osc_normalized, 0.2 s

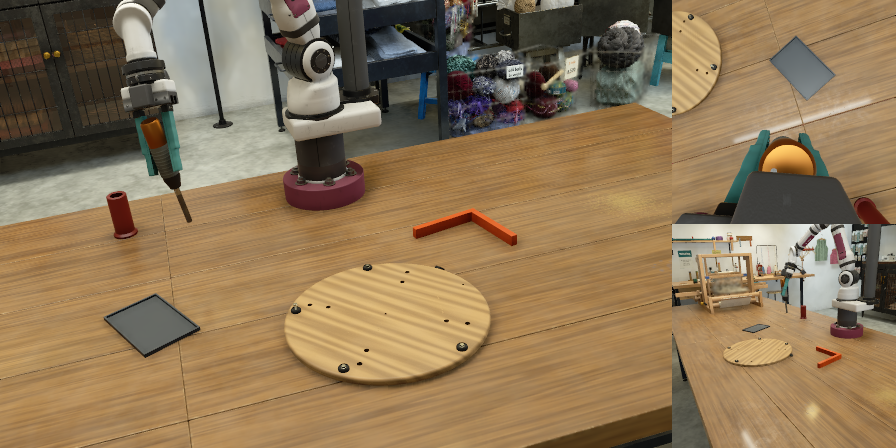R 210 -309 202, 36 0 -93, -36 -92 -14, 32. Camera 1395 -280 634, -88 19 -45, 25 96 -10

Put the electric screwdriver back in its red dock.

[-0.229, -0.161, 0.048, -0.042, 0.003, -0.216, 1.00]
